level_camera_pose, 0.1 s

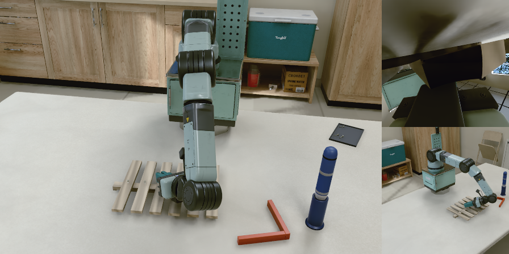R -75 633 867, -49 36 80, -86 -7 -50, 6. Camera 682, 1 47 88, 100 -1 0
R481658467451536580414493450006

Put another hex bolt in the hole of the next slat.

R481659467451536580414493450000
